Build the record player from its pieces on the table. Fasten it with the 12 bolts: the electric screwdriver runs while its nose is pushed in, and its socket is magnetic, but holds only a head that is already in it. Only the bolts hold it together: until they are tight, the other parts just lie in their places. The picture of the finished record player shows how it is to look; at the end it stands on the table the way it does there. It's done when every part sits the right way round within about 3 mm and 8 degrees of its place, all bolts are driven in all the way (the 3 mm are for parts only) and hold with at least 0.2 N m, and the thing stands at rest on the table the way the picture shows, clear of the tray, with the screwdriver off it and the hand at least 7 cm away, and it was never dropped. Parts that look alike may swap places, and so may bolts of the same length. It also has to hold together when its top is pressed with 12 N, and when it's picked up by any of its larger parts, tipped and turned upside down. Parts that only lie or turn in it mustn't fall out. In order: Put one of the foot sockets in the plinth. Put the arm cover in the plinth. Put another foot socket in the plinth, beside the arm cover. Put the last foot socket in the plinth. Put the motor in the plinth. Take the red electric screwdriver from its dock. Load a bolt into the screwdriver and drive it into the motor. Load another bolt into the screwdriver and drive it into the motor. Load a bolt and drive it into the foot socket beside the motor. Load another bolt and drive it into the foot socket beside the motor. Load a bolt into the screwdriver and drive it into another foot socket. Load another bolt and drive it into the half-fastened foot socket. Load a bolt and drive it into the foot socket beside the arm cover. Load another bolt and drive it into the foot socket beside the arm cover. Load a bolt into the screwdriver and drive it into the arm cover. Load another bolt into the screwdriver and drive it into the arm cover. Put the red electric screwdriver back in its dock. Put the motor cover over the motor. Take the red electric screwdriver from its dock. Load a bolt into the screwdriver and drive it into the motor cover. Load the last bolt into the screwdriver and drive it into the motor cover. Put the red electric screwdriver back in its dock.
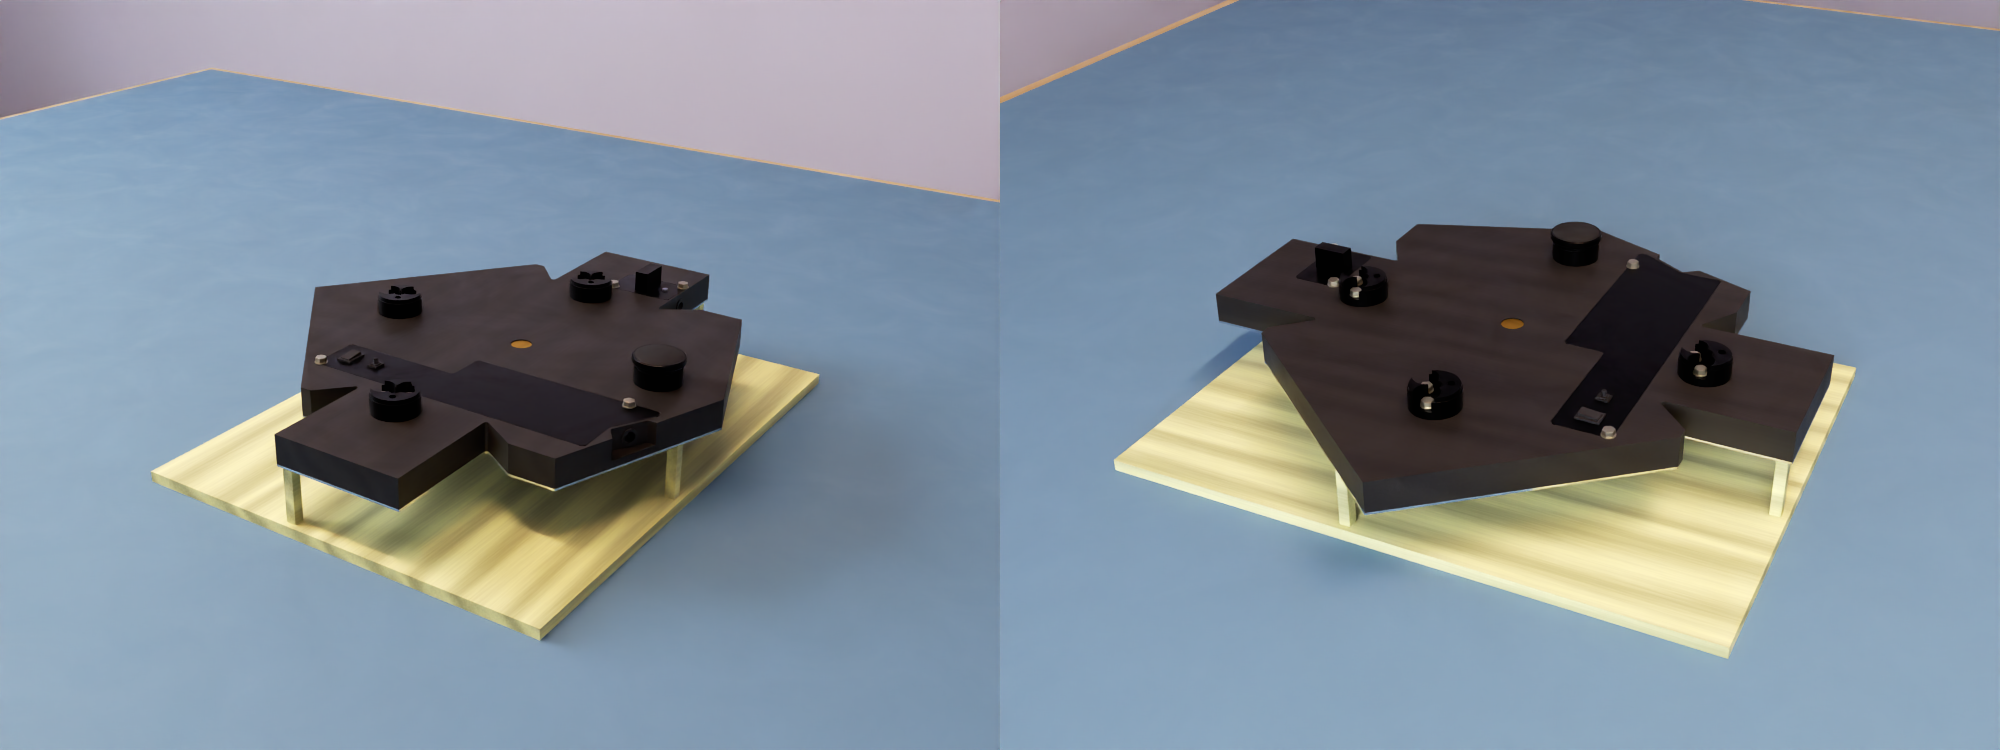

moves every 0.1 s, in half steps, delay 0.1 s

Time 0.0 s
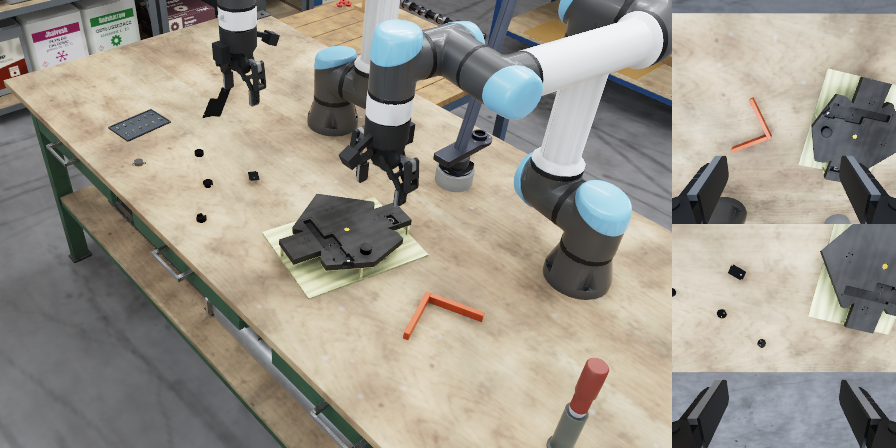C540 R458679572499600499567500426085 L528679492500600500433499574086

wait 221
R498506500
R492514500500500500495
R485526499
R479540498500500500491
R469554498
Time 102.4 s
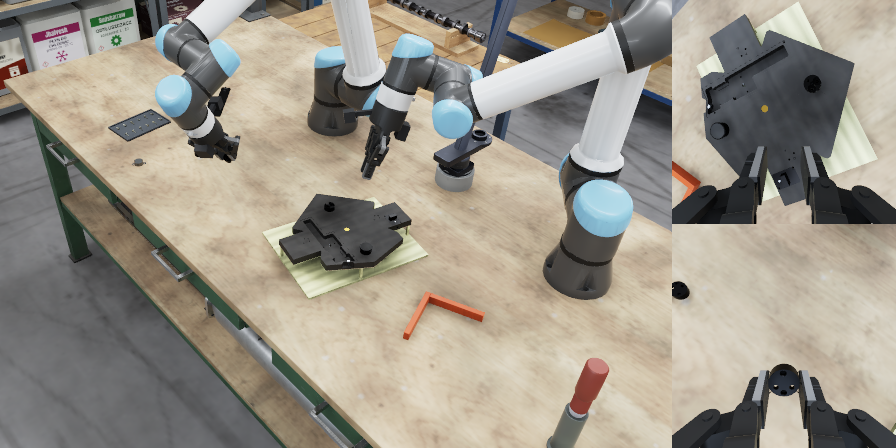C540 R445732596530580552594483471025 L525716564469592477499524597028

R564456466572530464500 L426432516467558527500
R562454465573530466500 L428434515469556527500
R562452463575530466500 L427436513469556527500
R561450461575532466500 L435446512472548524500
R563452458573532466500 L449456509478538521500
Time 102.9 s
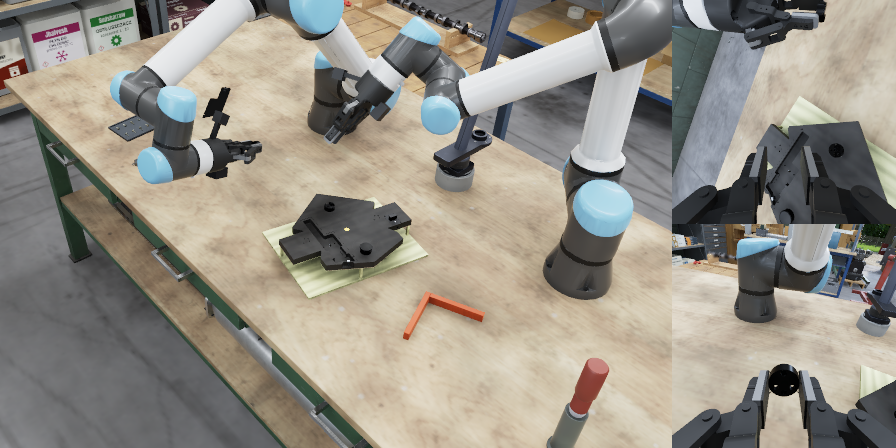C540 R462719586563525574578488438025 L506698568437574478536554576028

R564452456573532466500 L461468508483530516510
R560454457573530468500 L473480506490522510500
R557456459571530469500 L484488503495512507500
R555458460569530469500
R549462461562528473500 L498500500498502502500
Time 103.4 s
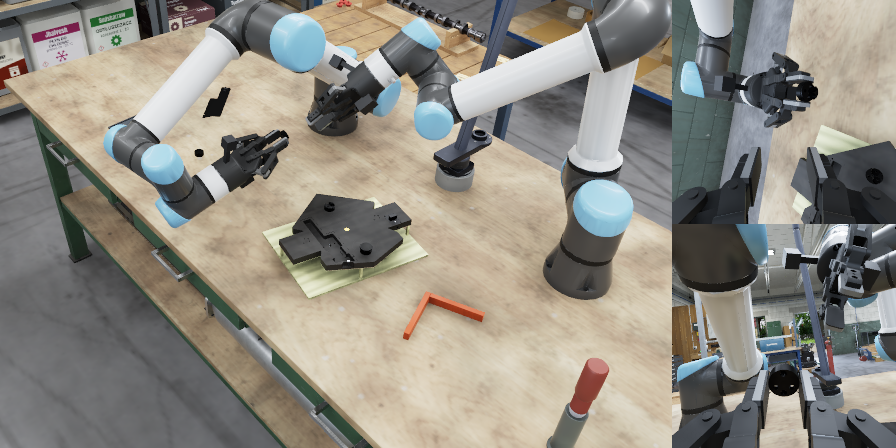C540 R479706575578462550558516420025 L498691570425565484544566561038

R540470465553524479500
R529478473540518486500
R521486481529512490500
R512492487517508492500
hold
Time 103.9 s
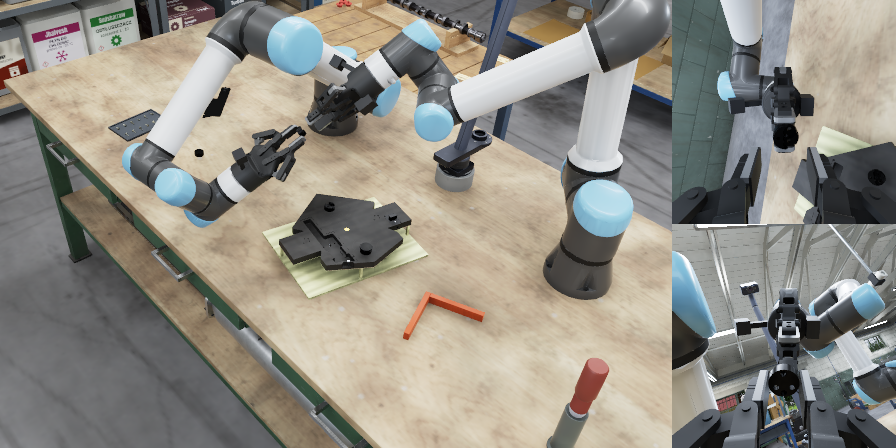C540 R487700568575437518550537422025 L498691570425564484544567560038

hold
hold
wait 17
L498500498
L496502499
L494504499
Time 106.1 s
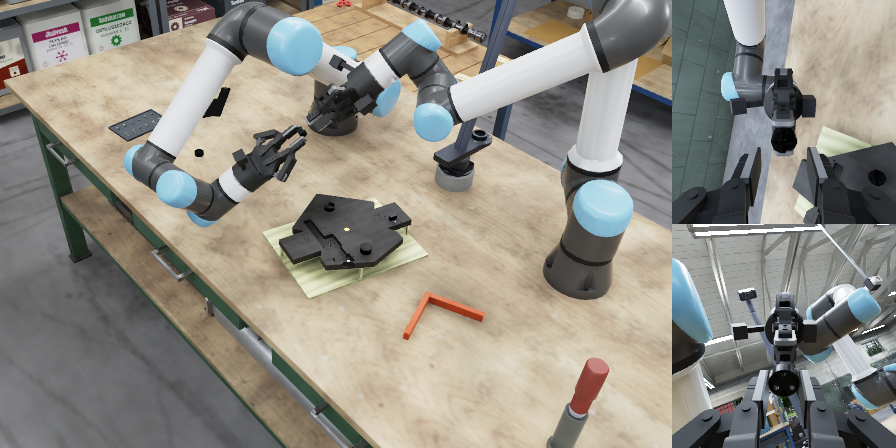C540 R487700568575436516549538422025 L497691570425564484544567560038

L492506500
L487508499
L485508499
L487510499
L489510498
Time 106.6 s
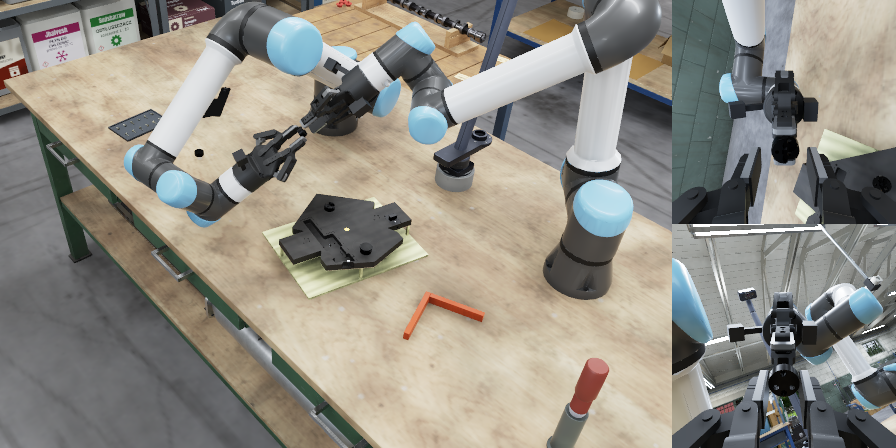C540 R487700568575436516549538422025 L494693569425564484544567560038

L489510498
L491506498
L494504499
L496504501
hold
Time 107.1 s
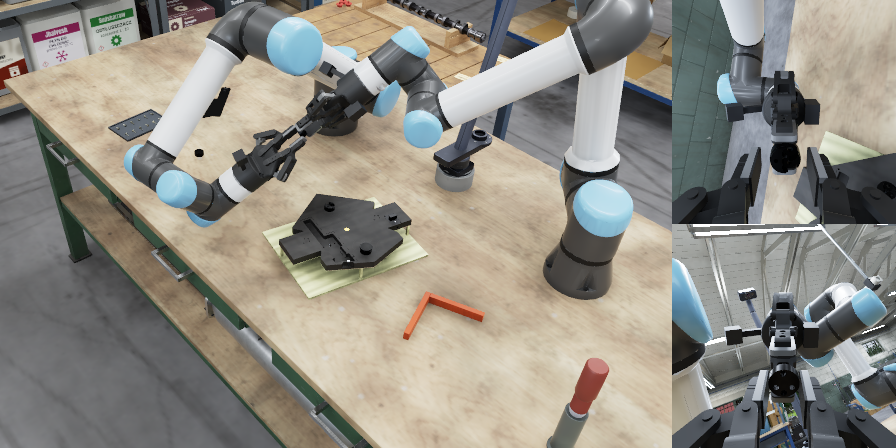C540 R487700568575436516549538422025 L492695569425564484544567560038

hold
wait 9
L500500498500500498462
hold
hold
hold
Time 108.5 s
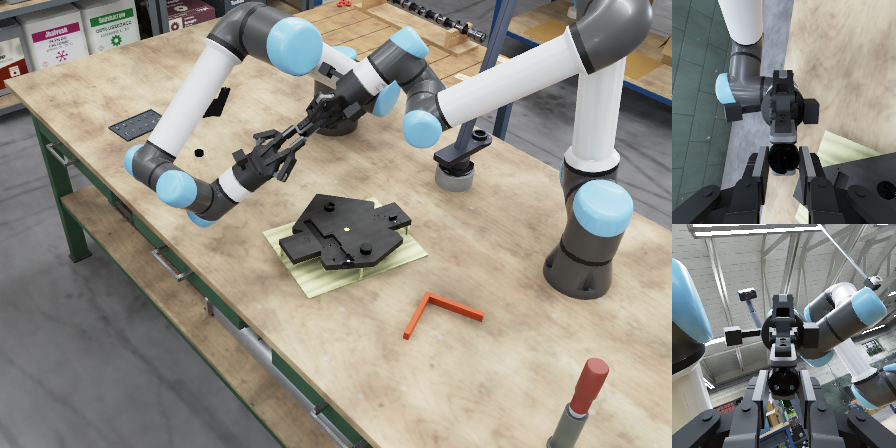C540 R487700568575436516549538422025 L492695569425565484545566560025

hold
hold
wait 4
R502500500500500500514
R502500500500500500513
hold
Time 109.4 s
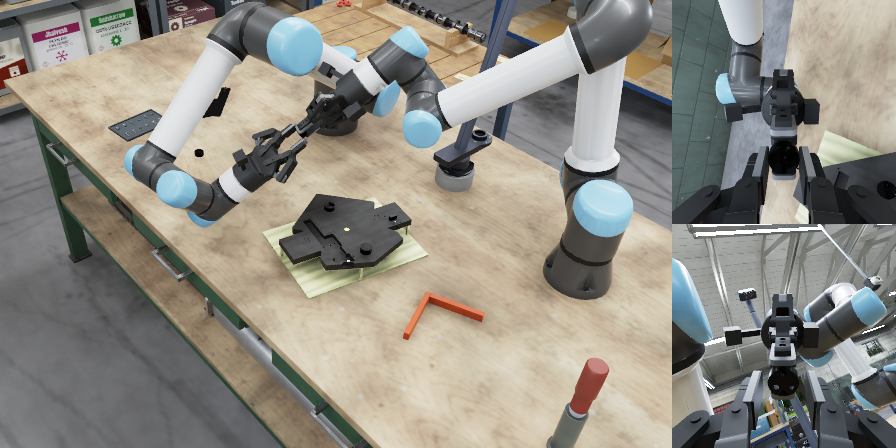C540 R488700568575436516549538422035 L492695569425565484545566560025

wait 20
R498500500
R494504501 L504498499
R488510502498500502500 L510500500502500498500
R479514506497498507500 L520508498504498491500
R470518514493498514500 L532520495505494485500
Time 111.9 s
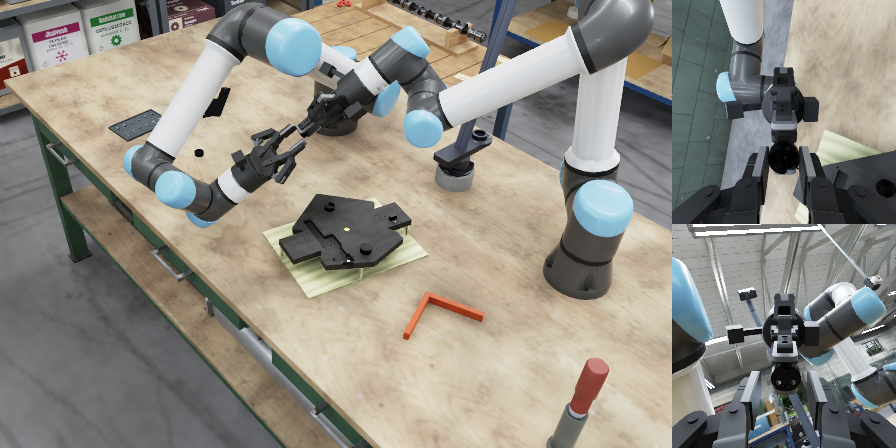C540 R486701568575436516549538422038 L493695569426565484545566560025

R461524529487498525500 L545532493508492478500
R452526543483496536500 L557548490512490469500
R441526559478494550500 L568560484515488462500
R437526568473494559504 L574570482515486456500
R432526574468492564500 L578576482517484454500
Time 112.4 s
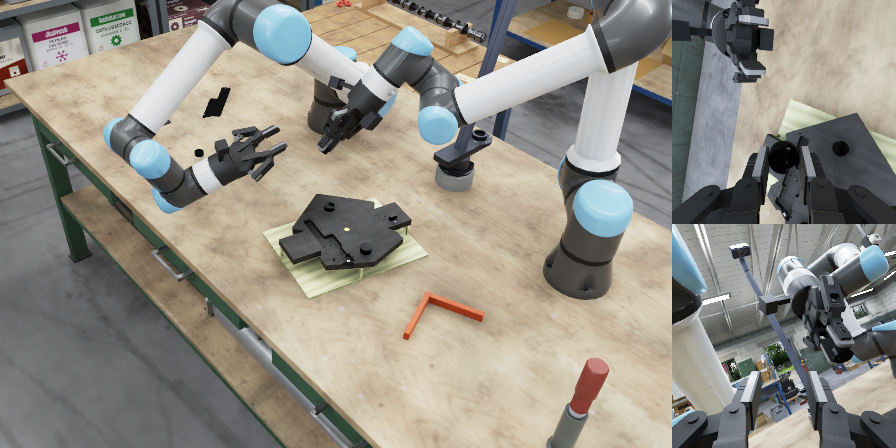C540 R475707577589461526541540418038 L506706566444581486553549569025

R432528576467490566500 L578576482517484454500
R434530577469490566500 L576574484517486456500
R433530579467492568500 L572574485515486456500
R434528575467490568500 L559568488513488463500
R432524576468490570505 L547562488512490469500
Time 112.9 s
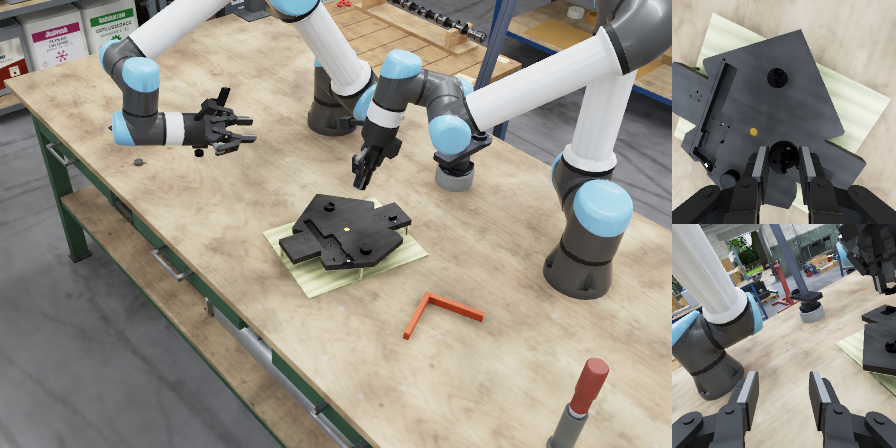C540 R456715598591525533523535409042 L526726562482598494556515582025

R430526574470490570500 L533554491508494478500
R426526577468490570500 L521548494505496487500
R426526575467490568500 L508536498503498493500
R424524575469490568500 L502524498
R428524574471490567500 L500516498
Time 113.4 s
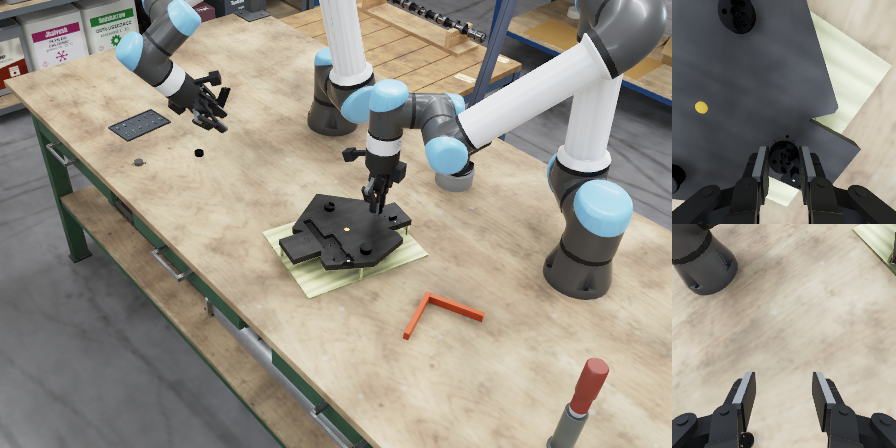C540 R437723618556580523513518403047 L534740560500600500552500585025

R435520569472490563500 L500510500
R447516558477492554500 L500504500
R458512545482494543504
R470510533486496532500
R483506518492496520500
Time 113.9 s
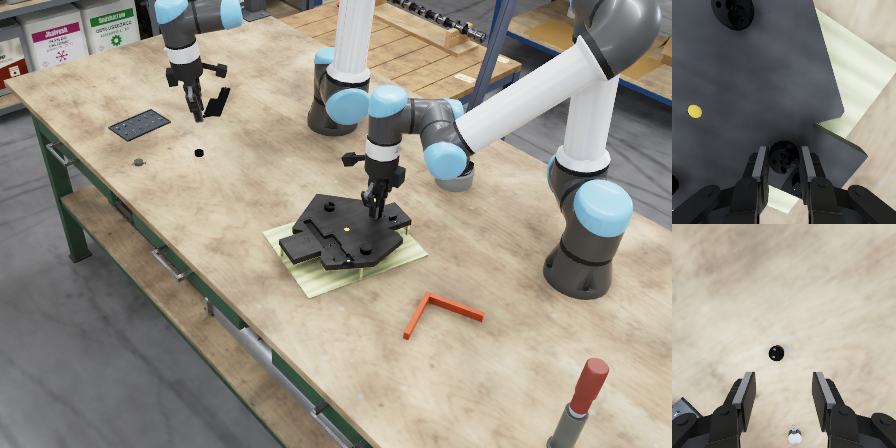C540 R420727635509600503513502401051 L534743559500600500552500585025

R493504508
R498502502501498504500
R502500500500500502500
hold
hold
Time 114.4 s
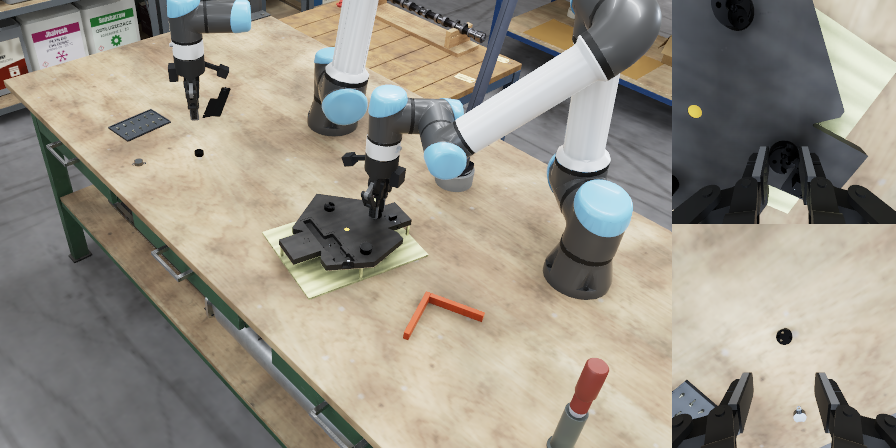C540 R418728638500600500515500401051 L534743559500600500552500585025

R500502500
hold
hold
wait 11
L500502500
hold
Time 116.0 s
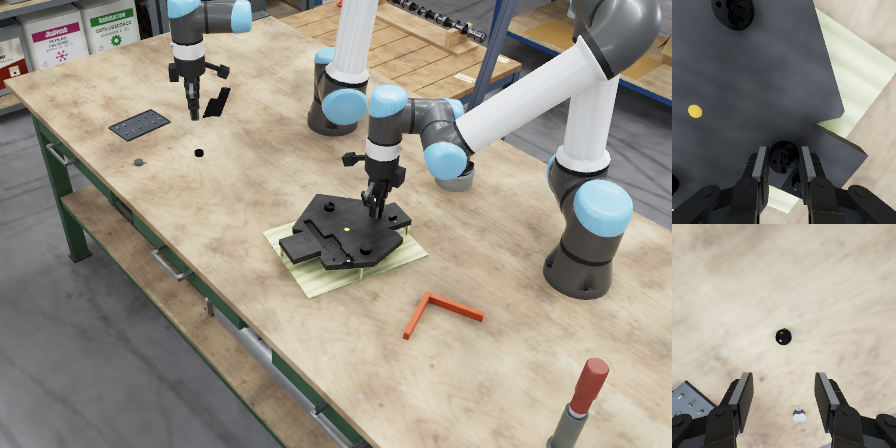C540 R418728638499600500515500401051 L534743559500600500552500585025

L500504500
L500504500
L502506500
L502506502
L500506500
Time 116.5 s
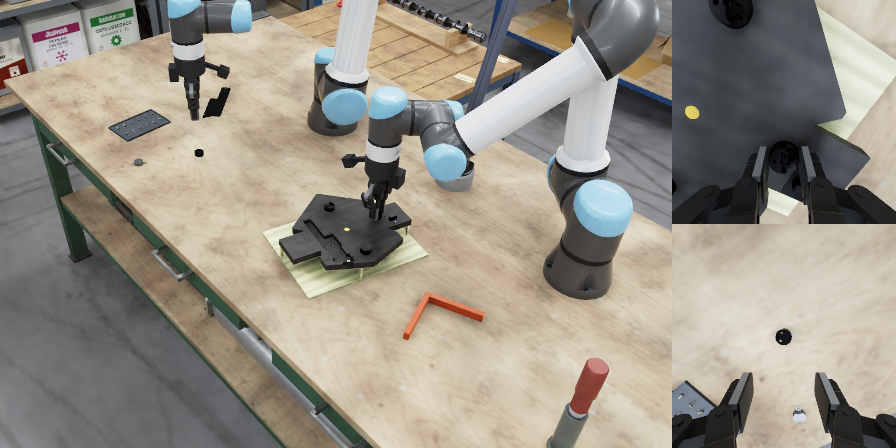C540 R418728638499600500515500401051 L535744559500600500552500585025

hold
L500502500
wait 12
L500500500500500500514
L500500500500500500509
hold
